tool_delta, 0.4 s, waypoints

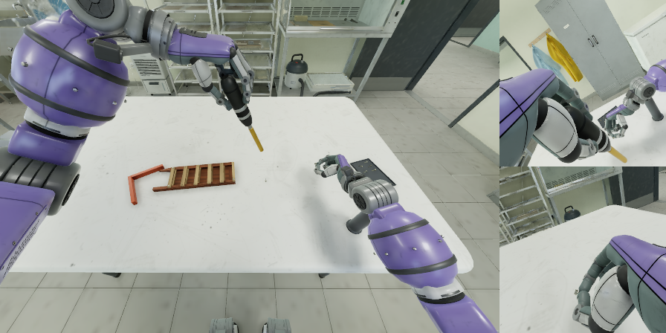R 238 456 387, -59 63 51, 60 -7 79, 0, tips 17 38 106, 19 51 108, 7 44 69, -10 41 62. L -25 170 321, 42 91 2, -90 42 -10, 22, tips 15 -25 125, 24 -62 125, 6 -61 126, -10 -43 56. Base. Head 0 50. Camera 1307, 0 77 64, 100 0 0

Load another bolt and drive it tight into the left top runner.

R568396542506551486501t501502499i500499499m500500500r500500500 L500500499500500500485t502477493i498510496m500512494r500500500
